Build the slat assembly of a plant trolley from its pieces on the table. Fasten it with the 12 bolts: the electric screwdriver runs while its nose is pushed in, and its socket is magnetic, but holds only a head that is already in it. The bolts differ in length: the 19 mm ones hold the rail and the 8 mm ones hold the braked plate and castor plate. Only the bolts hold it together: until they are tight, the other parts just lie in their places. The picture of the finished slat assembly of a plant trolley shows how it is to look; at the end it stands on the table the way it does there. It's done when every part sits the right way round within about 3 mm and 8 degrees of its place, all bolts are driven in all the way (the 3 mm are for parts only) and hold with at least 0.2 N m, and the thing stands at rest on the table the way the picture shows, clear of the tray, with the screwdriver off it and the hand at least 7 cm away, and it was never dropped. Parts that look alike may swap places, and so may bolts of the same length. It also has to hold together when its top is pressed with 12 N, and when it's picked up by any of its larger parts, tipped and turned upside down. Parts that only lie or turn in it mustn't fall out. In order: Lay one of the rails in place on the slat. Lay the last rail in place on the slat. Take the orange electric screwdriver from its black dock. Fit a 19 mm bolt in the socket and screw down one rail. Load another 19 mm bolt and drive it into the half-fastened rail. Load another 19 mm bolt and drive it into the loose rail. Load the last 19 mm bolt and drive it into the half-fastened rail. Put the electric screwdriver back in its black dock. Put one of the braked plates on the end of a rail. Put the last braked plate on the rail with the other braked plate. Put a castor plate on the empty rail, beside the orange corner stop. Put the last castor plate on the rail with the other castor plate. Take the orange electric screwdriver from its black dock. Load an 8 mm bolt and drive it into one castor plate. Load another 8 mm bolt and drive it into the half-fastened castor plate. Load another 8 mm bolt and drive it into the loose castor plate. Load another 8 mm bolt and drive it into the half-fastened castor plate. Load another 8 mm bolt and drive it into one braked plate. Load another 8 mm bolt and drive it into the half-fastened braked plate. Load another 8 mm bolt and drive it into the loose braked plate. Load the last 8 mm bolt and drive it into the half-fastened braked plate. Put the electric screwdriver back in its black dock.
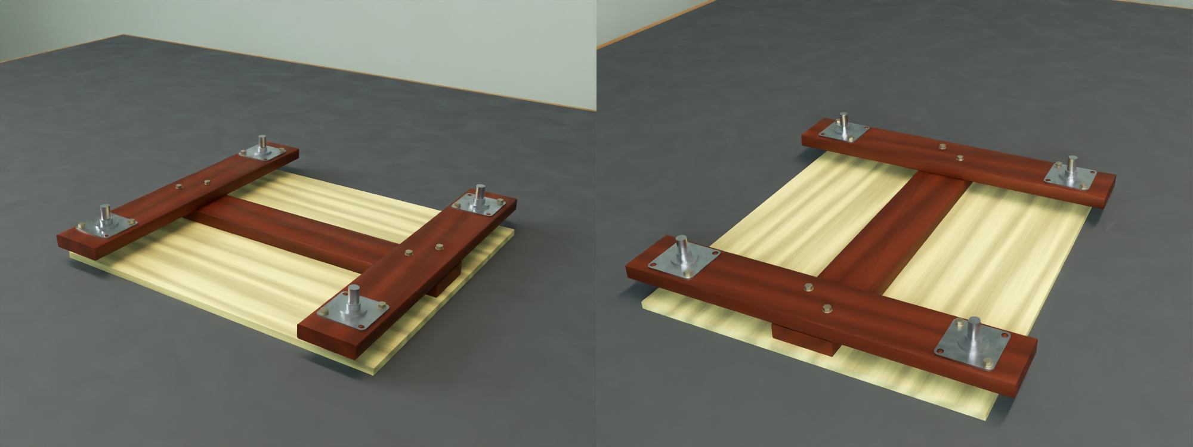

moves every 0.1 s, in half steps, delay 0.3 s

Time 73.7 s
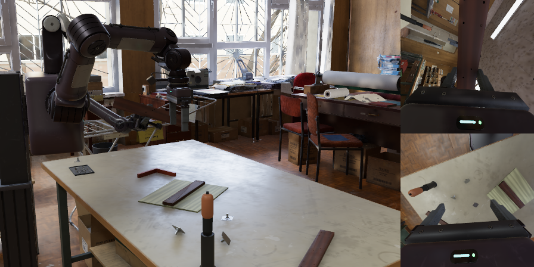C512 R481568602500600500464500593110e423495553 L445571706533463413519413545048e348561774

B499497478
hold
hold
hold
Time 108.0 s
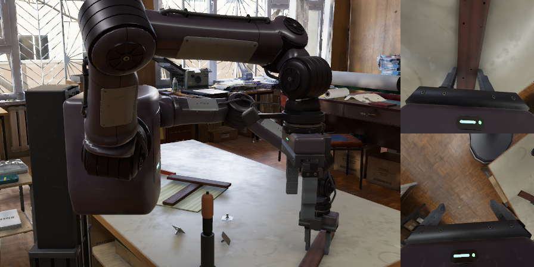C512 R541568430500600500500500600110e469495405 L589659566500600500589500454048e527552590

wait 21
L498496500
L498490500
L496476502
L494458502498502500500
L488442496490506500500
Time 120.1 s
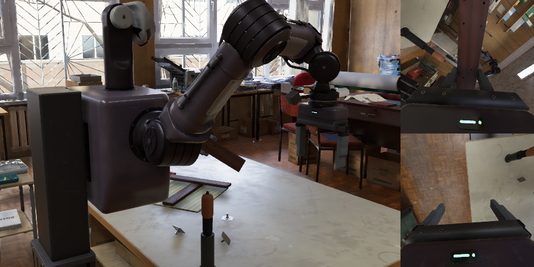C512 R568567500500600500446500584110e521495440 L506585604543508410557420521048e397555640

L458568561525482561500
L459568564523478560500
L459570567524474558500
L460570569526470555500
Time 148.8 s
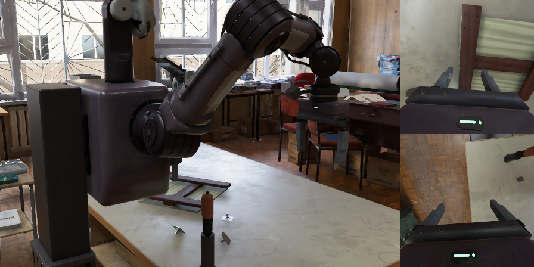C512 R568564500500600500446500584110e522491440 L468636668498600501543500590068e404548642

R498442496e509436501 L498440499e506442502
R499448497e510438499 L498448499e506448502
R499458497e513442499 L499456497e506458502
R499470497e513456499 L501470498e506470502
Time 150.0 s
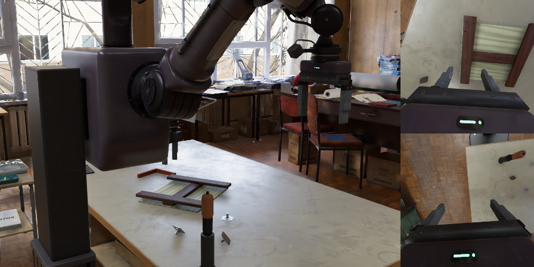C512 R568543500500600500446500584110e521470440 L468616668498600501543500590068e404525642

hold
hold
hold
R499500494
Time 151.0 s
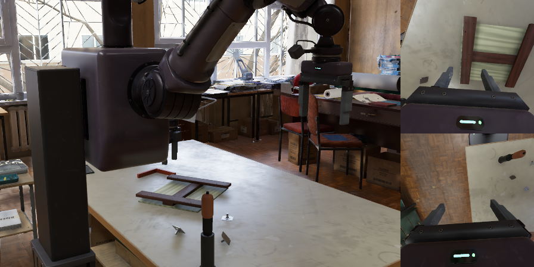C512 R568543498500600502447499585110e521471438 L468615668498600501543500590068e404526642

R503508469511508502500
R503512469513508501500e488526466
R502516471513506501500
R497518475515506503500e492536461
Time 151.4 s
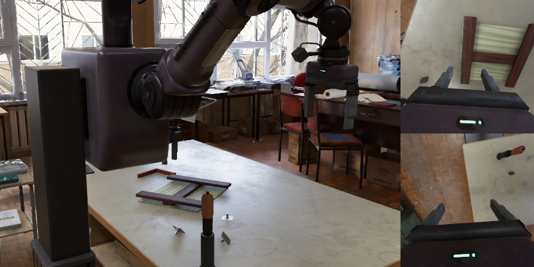C512 R570543493500600509452492587110e519474432 L468615668498600501543500590068e404525642

R496522481518506502500
R494528487519504503500e494548461
R492532495520502506500
R487534506522500507500
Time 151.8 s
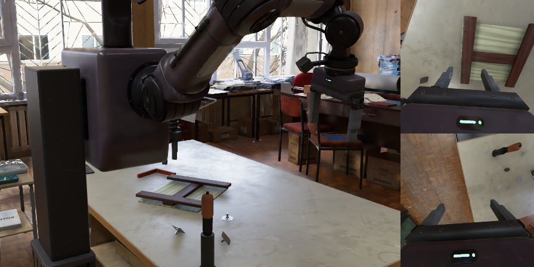C512 R570547487499598520457481588110e516482422 L468615668498600501543500590068e404526642

R483538520522496507500
R479538532523492505500
R475536546523490505500e516566486
R469532559522486507500e528572494
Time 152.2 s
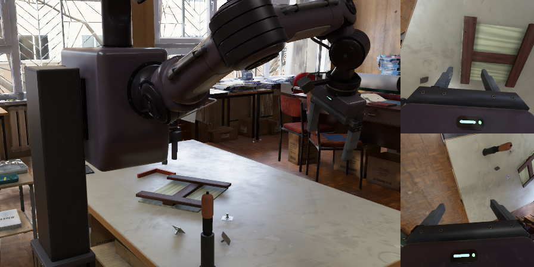C512 R568555488495593536459465584110e515495413 L468615668498600501543500590068e404525642

R464528567522482507500e536572504
R459524576521480504500e540570512
R452518586521476501500
R444512590519472500500
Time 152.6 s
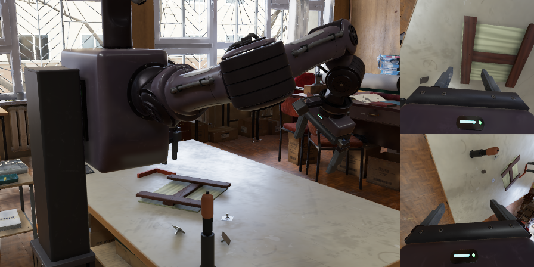C512 R563563499486585551453449572110e518510410 L468615668498600501543500590068e404526642

R438508589514470500500e557552541
R434502588514468497500e558540550
R427500584510466495500e558524554 Le502506501
R421502575507464493500e558512561
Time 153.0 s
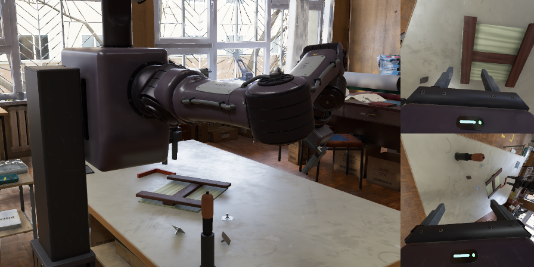C512 R553567516476577558443440556110e528523414 L468615668498600501543500590068e404525642

R416496572506460487500e560498569
R417500558503462485500e553484570
R425508542498464484500e545478567
R428510530496466483500e539466565 Le504504500
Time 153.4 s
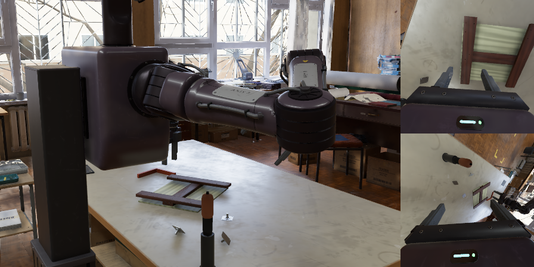C512 R535567538462574555427439531110e540529426 L468615668498600501543500590068e404525642

R436514518495468482500e532458566
R445518508493470481500e525448564 Le506496502
R456526498491472477500e518446561
R466528490489474476500e511444557 Le504504500
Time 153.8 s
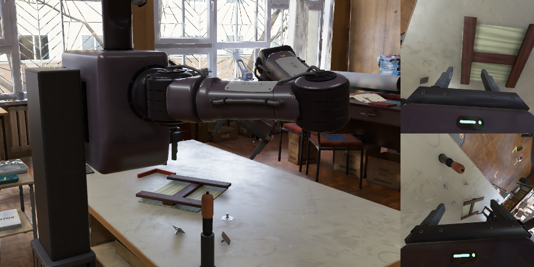C512 R519570547458580542414450510110e550524441 L468615669498600501543500590068e403526642

R476528485488476478500e504440553
R488528478488480478500e497438548
R496528473486482477500e492442542
R504524472488484478500e488444540
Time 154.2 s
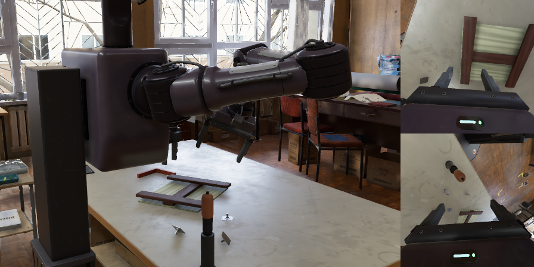C512 R510576547465590527406465494110e554512454 L468615669498600501543500590068e403526642

R510520470488488478500e486446534
R515518469488490478500e484450532
R518518471489492481500e482456529
R519512474491494485500e482460524
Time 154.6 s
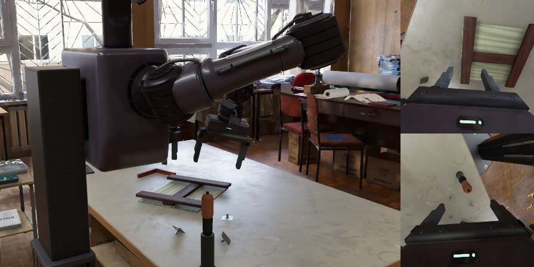C512 R510582542478597514403481484110e553498463 L468615669498600501543500590068e403526642

R521510475493494486500e483466520
R520508477493496486500e484472518
R515504481493498488500e486478515
R511502486495498492500
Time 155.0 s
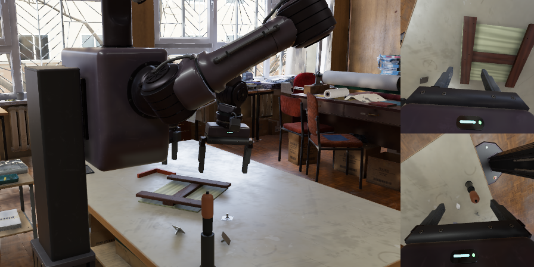C512 R514585536492600505402493479110e549488469 L468615668498600501543500590068e404526642

R508500488498498496500e493488507
hold
R500500496
hold
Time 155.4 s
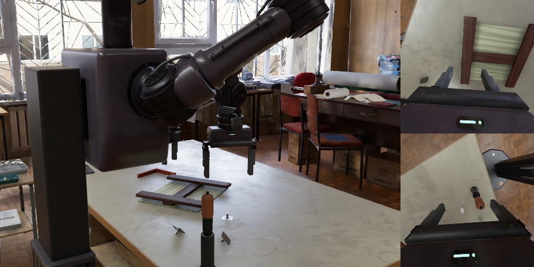C512 R517587533499600501403499477110e546483471 L468615668498600501543500590068e403526642

hold
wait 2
R497502498498498499466
R474520512499482497500
R448542529501466498500
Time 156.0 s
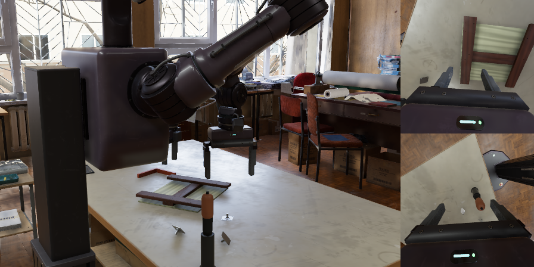C512 R518587533499600500403499477110e545482472 L468615668498600501543500590068e404526642

R442548531500462500500
R448540529500466500500
R464528519502474501500e491510558
R479518510502484501500
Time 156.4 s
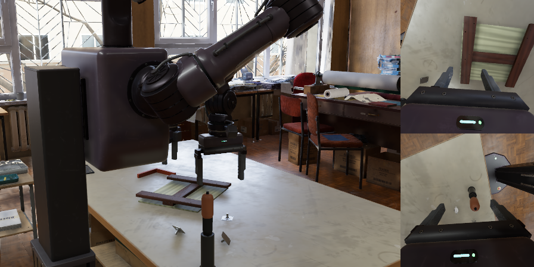C512 R511593537501600499408500461108e545483482 L468615668498600501543500590068e404525642

R489508502
hold
hold
hold
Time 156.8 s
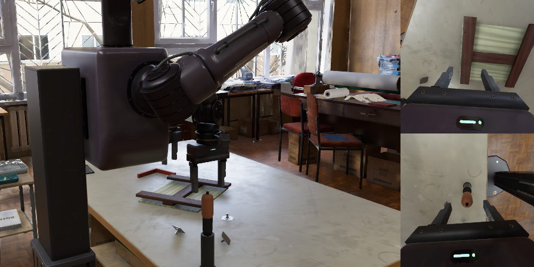C512 R504599541500600499416500446076e544485496 L468615669498600501543500590068e404525642

hold
hold
hold
hold
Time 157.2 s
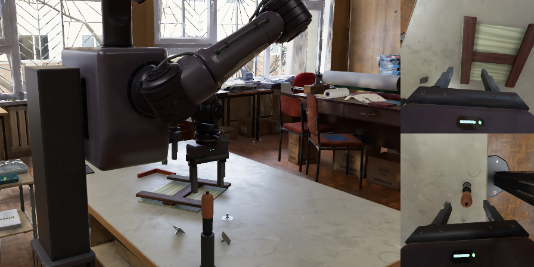C512 R503599541500600500416500446076e544486497 L468615668498600501543500590068e404525642

R499500497
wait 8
R499506497
R500516500
R500532500
R500544500500498500476
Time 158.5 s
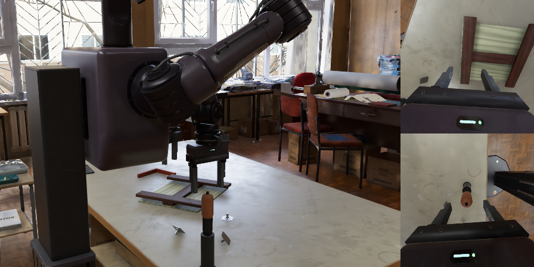C512 R503599541500600500416500446076e544486497 L468615668498600501543500590068e404525642

R499548502
R499550502
R498548499e502530527
R500544496
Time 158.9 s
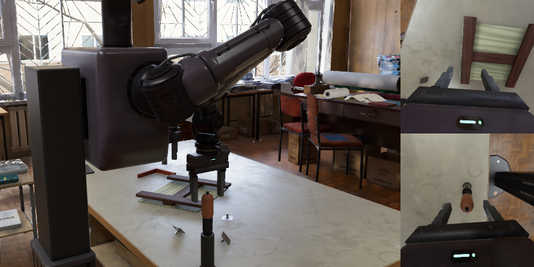C512 R503607542500600499416500445076e545490501 L468615668498600501543500590068e404525642

R500532496
R499520497
R498510499
hold
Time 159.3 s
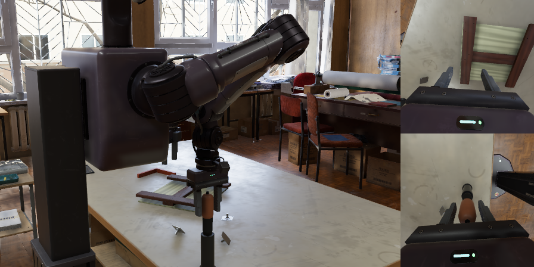C512 R504618542500600499416500445052e546498507 L468615668498600501543500590068e403526642

R499498497
hold
hold
R499500497500500500460
R499500497500500500460
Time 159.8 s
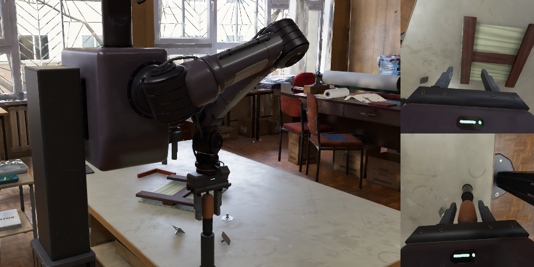C512 R504620543500600500416500445052e546500508 L468615668498600501543500590068e403526642

R499498497501500498460
R499498497501500498460
R499500497502500501464
hold
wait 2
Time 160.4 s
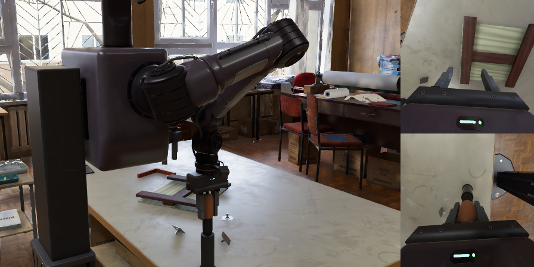C512 R503620542501600500416500445035e546500508 L468615668498600501543500590068e404526642

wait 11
R500496500
R500492500
R500480500
R498466499
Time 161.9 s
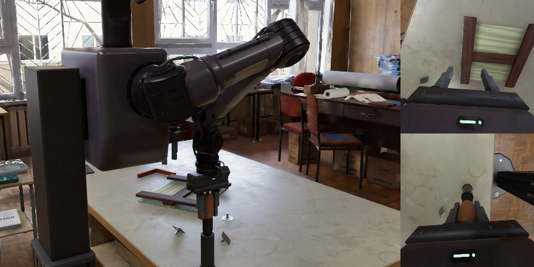C512 R504620542500600500416500445035e546500508 L468615668498600501543500590068e404526642

R498448496e493462481
R499434497
R498426499
R498420499
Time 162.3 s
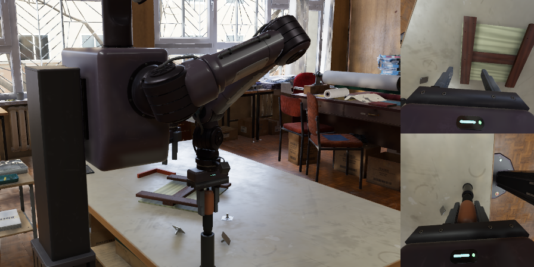C512 R504617543500600500416500445035e546497506 L468615669498600501543500590068e404526642

R499420497e485454457
R499428497
R498444499
R497462498
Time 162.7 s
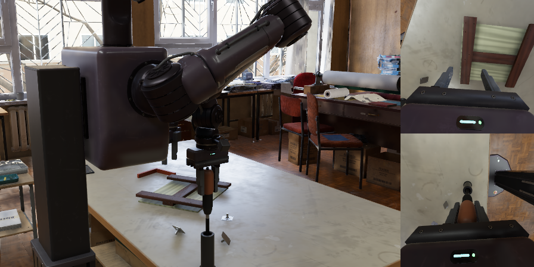C512 R503600543500600501416501445035e544487498 L468615668498600501543500590068e404525642

R498480496
R499492497
hold
hold
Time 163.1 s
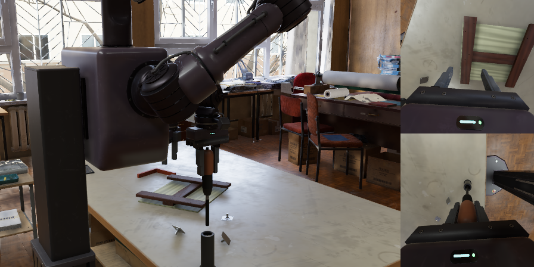C512 R503587543500600500416500445035e542480491 L468615668498600501543500590068e404525642

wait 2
B500501500
B500506501
B501514502
B501522504
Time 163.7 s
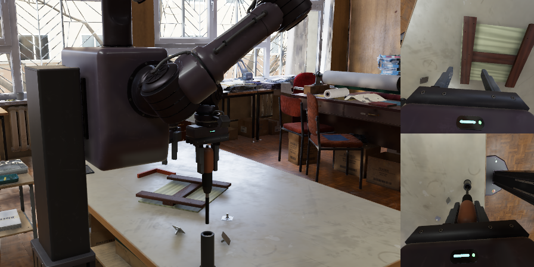C512 R503587543500600500416500445035e542480490 L468615668498600501543500590068e404525642

R495496504498500499500 B501529506
B501536507
B502542507
B502547508
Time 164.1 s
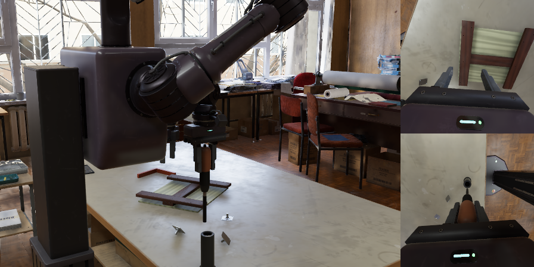C512 R501587547500600501417500445035e539480496 L465615673498600501542500591068e400525647

R498498499 B501550509
B501553509
B502555509
B502555509
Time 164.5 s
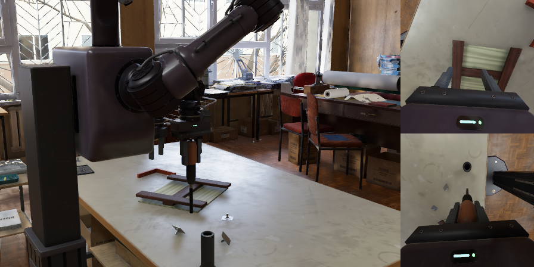C512 R490587565500600500418500443035e530480514 L451615690498600501540500592068e387525662

B502554510
B502552509
B501549509
B501544508
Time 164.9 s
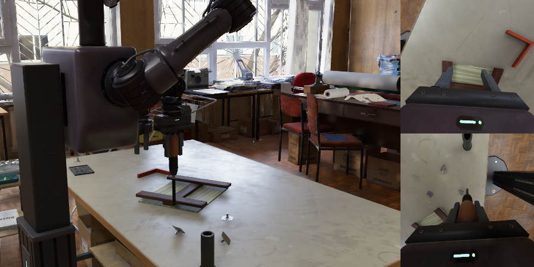C512 R476587588501600500420500440035e517480538 L433615711498600501538500593068e370525681

B501539507
B501533506
B501526504
B501519503
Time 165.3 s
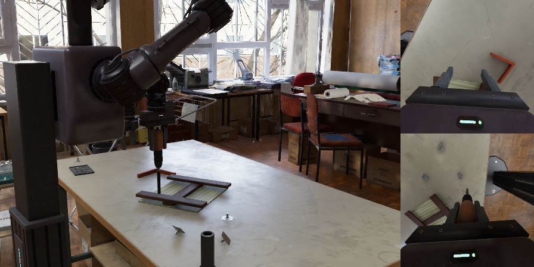C512 R462587608501600500421500438035e505480558 L416615730498600501535500594068e354525698

B501511502
B501505501
B501505501
B501512502
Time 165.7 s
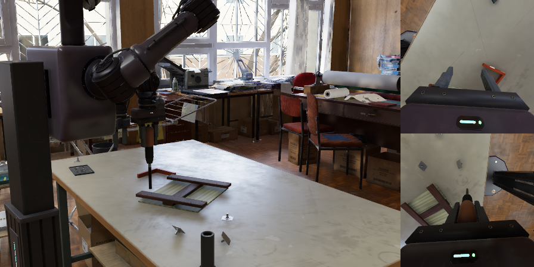C512 R454587619501600500422500437035e498480569 L407615740498600501534500594068e345525707

B503521504
B504529505
B505536507
B506542508
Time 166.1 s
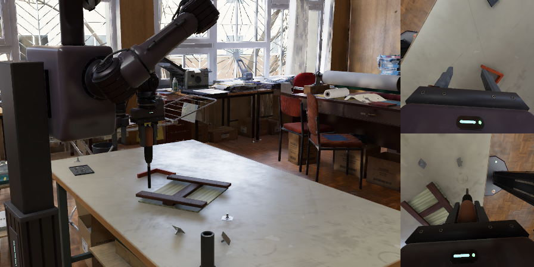C512 R453587620500600500423500437035e496480573 L406614742498600501533500594068e343525710

B506547508
B506550508
B507552509
B508554510
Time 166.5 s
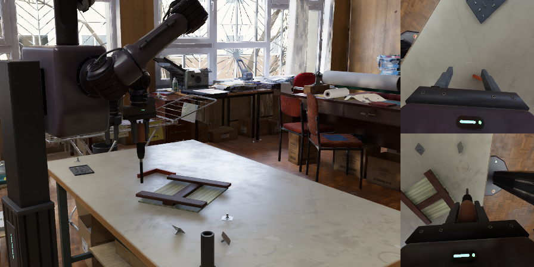C512 R445587634500600500424500435035e488480589 L395615754498600501532500595068e333525722

B507555510
B507553510
B507551510
B507548509
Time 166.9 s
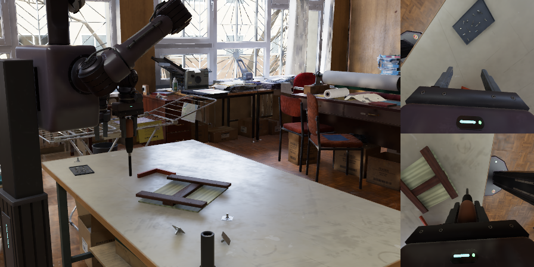C512 R430587658500600500426500433035e476480612 L376615776498600501529500596068e316525741

B506544508
B505538507
B504532505
B503525504
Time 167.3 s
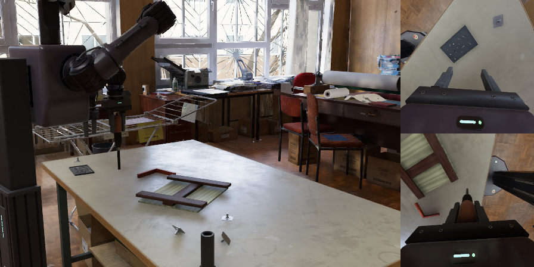C512 R415587679501600500428500431035e463480634 L358615796498600500526500597068e299525758

B502517503
B502509502
hold
hold
